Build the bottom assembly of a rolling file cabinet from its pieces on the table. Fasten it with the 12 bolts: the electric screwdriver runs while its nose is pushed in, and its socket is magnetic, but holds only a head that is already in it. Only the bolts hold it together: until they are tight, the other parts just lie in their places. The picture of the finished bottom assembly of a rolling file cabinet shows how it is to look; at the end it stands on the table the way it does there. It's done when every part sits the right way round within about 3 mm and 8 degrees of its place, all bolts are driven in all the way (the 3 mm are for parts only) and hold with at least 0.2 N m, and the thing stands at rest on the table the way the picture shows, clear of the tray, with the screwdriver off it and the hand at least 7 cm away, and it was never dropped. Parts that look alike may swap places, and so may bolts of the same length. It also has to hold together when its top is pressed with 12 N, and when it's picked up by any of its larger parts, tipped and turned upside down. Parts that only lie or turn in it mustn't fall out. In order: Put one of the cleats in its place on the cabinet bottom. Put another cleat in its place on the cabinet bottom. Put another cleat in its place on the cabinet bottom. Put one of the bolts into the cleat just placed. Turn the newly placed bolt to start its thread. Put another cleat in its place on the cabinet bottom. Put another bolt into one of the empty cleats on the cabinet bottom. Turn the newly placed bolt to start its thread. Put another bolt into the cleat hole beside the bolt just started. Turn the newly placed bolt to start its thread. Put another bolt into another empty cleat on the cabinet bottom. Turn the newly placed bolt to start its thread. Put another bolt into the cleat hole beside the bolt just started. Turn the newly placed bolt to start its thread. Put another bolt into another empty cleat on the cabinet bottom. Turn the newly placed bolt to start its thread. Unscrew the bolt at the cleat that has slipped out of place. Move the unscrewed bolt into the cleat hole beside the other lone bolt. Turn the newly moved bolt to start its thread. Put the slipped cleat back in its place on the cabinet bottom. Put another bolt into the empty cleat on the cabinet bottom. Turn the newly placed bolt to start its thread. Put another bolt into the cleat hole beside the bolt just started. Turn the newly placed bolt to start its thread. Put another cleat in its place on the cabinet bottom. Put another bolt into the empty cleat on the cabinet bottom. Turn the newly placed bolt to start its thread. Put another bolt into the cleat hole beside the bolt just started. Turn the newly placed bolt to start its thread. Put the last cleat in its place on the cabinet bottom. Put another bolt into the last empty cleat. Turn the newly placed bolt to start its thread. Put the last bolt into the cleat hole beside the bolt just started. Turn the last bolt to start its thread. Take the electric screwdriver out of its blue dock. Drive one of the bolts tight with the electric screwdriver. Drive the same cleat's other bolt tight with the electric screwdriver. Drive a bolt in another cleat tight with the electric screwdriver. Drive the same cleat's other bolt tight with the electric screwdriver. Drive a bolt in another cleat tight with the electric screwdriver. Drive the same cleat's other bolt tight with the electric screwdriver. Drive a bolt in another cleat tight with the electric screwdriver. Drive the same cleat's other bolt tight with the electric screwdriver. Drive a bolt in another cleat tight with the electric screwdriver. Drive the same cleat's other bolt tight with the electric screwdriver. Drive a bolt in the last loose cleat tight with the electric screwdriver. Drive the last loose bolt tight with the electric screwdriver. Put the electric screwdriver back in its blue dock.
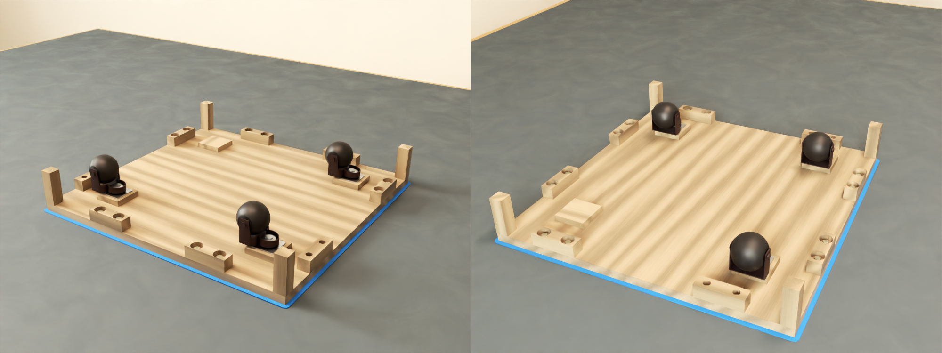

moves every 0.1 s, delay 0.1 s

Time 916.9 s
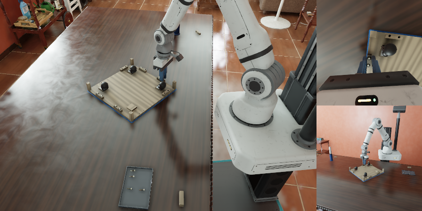C543 R507687499500600500450500413014e545549464

hold
R500500500500500500495
hold
R500500500500500500496
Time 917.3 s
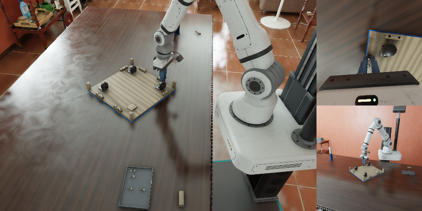C543 R507688498500600500450500413008e544550465

hold
R500500500500500500497
hold
hold
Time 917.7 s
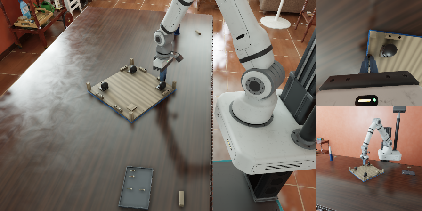C543 R507688499500600500450500413005e544550465

R500500500500500500504
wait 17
R500499500
R500498500
hold
R500500500
hold
hold
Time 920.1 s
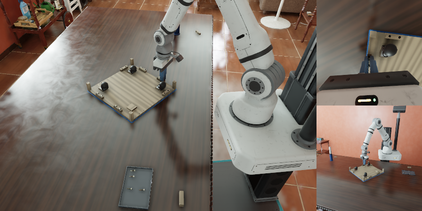C543 R507688499500600501450500413005e544550465

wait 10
R500500500500500500514
R500500499500500500508
hold
hold
hold
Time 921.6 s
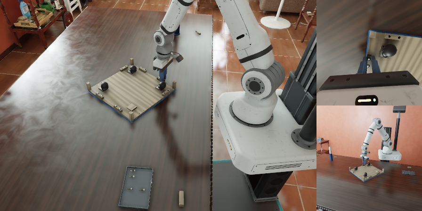C543 R507688498500600501450500413013e544550465

R500498501
R500497501
R500496500
R500495500
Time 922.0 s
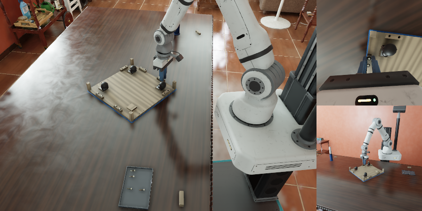C543 R507687499500600501450500413013e545549464

R500494500
R500495500500498500500
R500497500500483500500
R500499500500464500500
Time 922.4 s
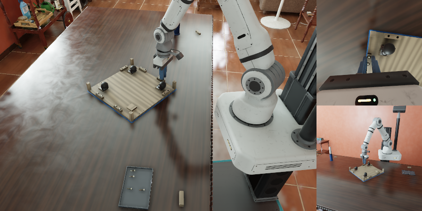C543 R507685499500600501459500409013e546548463

R500500501500453500500
R501500500500450500500
R501500500500450500500
R500499500500450500500
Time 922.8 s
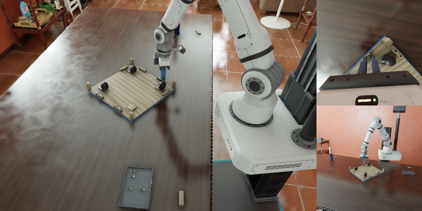C543 R507685498500600501520501402013e546548463

R500499500500450500500
R500500500500450500500
R500500500500451500500
R500500500500451500500
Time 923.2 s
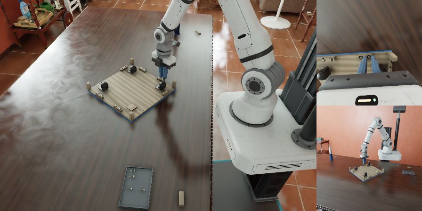C543 R508685498499600501586501449013e546548463

R500500500500450500500
R500500500500451500500
R500500500500467500500
R500500500500486500500
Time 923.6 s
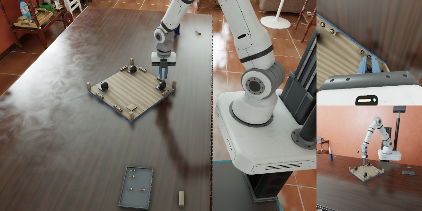C543 R508685498499600500599501510013e546548463

hold
hold
hold
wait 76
R499496499
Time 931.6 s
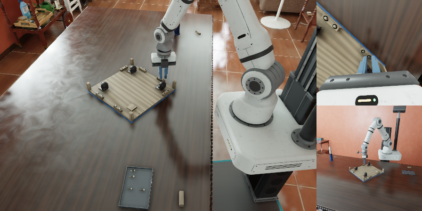C543 R508685498499600500599501513013e546548463

R499490499
R499483497
R499478495500501500500
R499473493
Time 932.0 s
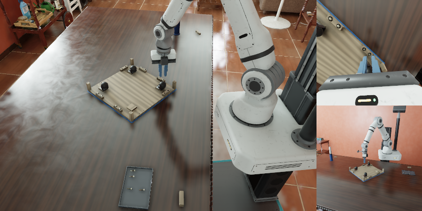C543 R507678497499600500599501513013e549545459

R499469492
R498469491500501500500
R498472490
R498477491
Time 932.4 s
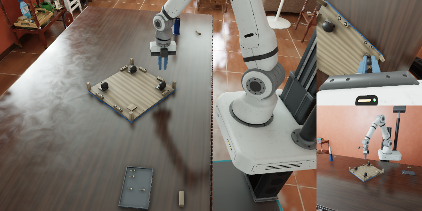C543 R507666493499600501599501511013e555538452

R498481493499501500500
R498486495
R499491497
R500495498
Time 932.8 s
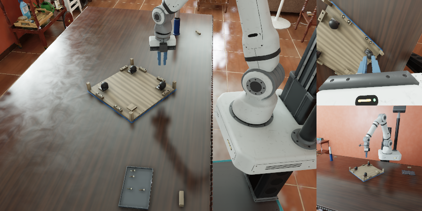C543 R506659490499600500599501511013e558536448

hold
hold
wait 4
R499500499 B500500504
R497500496500499500500 B500500512
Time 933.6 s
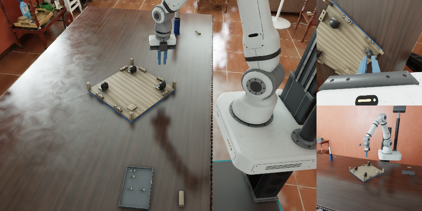C543 R506659490499600500599501511013e559536448

R494500492500498500500 B500500524
R491500486500496500500 B500500536
R490500482500495500500 B500500548
R490499480500495500500 B500500559
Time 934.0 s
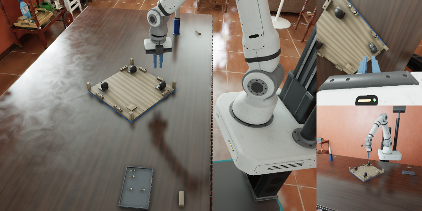C543 R500659481499600500598501519013e557536445

R490499480500495500500 B500501571
R491500479500494500500 B500502582
R493501478500494500500 B500502591
R495500480500495500500 B500503600
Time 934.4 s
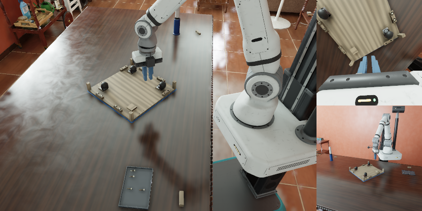C543 R489659453499600500590501544013e553535432

R497500481500496500500 B501504604
R498500483500497500500 B500504610
R501500489499498500500 B501506612
R502500490500498500500 B501509613
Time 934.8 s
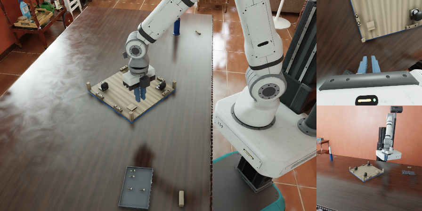C543 R485659424499600500576501564013e552535422

R502500490 B500508615
R502499496 B501510617
R502500496 B502513612
R502501497 B500510608
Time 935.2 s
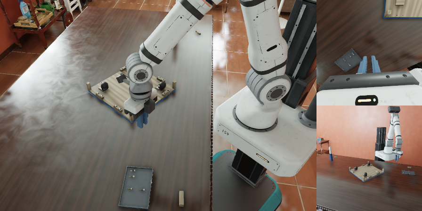C543 R490659386500600500555500584013e555535404

R499499509 B499511606
R498499508499502500500 B502517588
R496501508500504500500 B500514578
R492500521499505500500 B500514577
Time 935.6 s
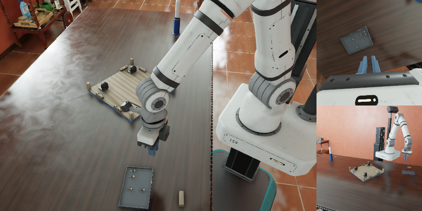C543 R500659364500600499535501594013e559535394

R494499515500504500500 B501518563
R495501508501504500500 B497516555
R491500517500504500500 B496516552
R493500514500504500500 B497519540
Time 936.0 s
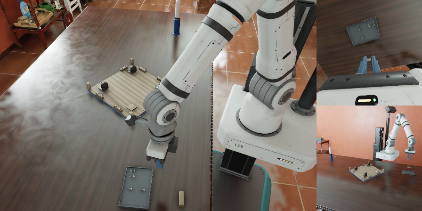C543 R504659356500600499529501596013e561535390

R495500508500504500500 B497519531
R491500515500504500500 B496519523
R491500515500504500500
R492500512500504500500
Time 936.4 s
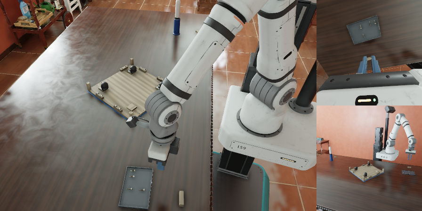C543 R505659355500600499528501596013e562535389

R493500511500503500500
R496499508
R498499504500501501500
R498500502
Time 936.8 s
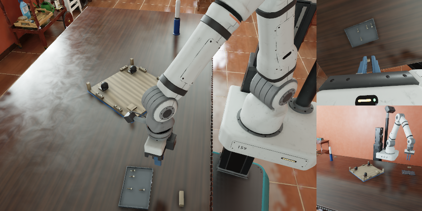C543 R503659359500600499531501595013e561535391

hold
hold
hold
hold
B500500500
